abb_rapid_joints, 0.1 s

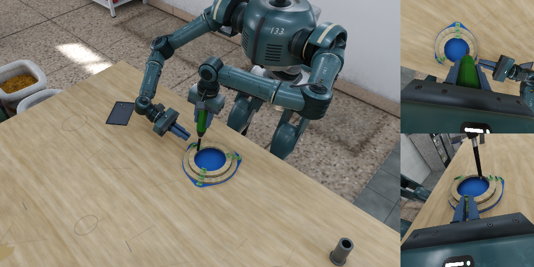R joints 57 37 -76 73 -43 67 -95, 467 -63 836, -25 89 -39, 96 27 0, 7. L joints 95 24 -86 96 -89 88 -93, 474 39 986, 11 -10 -99, 26 -96 12, 33. Torso joints 359. Base. Camera 1043 619 1759, -48 -51 -72, -70 71 -3
T_ROB_R: MoveAbsJ [57.3,36.9,-76.3,72.5,-42.6,66.6,-95.4], vmax, fine, tool0;
T_ROB_R: g_MoveTo 7.0;
T_ROB_L: MoveAbsJ [95.0,24.1,-85.8,95.8,-89.2,88.4,-92.8], vmax, fine, tool0;
T_ROB_L: g_MoveTo 33.4;
Set_torso [358.5];
Set_base [0.0,0.0,0.0];

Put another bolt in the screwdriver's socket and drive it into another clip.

T_ROB_R: MoveAbsJ [62.9,31.1,-80.5,70.5,-49.6,62.7,-87.9], vmax, fine, tool0;
T_ROB_R: g_MoveTo 8.5;
T_ROB_L: MoveAbsJ [93.4,32.4,-85.5,99.4,-91.3,86.0,-97.6], vmax, fine, tool0;
T_ROB_L: g_MoveTo 0.0;
